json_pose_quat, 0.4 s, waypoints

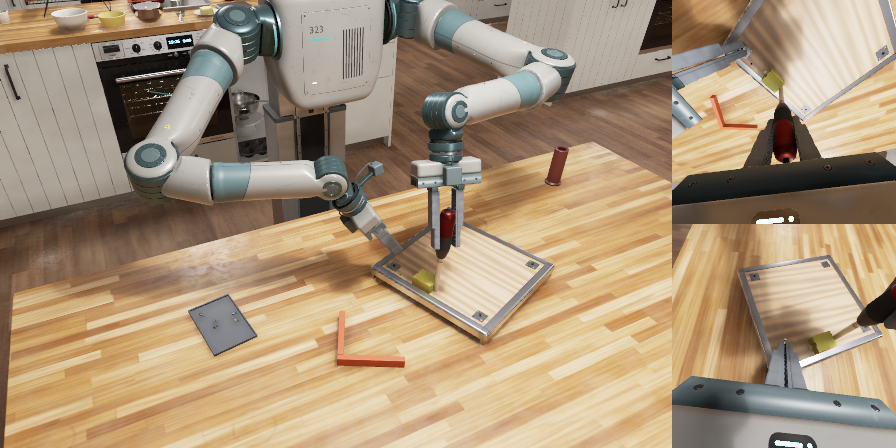R 531 -43 83, 10 58 -81, 99 -11 4, 2. L 659 -6 178, 34 -10 -93, 26 97 -1, 32. Camera 1320 -554 820, -74 34 -58, 42 91 0
{"right": {"position": [0.531, -0.043, 0.083], "rotation": [0.192, -0.706, -0.637, -0.244], "gripper": 0.002}, "left": {"position": [0.659, -0.006, 0.178], "rotation": [0.178, 0.126, 0.975, -0.029], "gripper": 0.032}}

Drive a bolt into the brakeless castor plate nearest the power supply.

{"right": {"position": [0.530, 0.009, 0.059], "rotation": [0.221, -0.719, -0.606, -0.258], "gripper": 0.000}, "left": {"position": [0.659, -0.006, 0.177], "gripper": 0.022}}
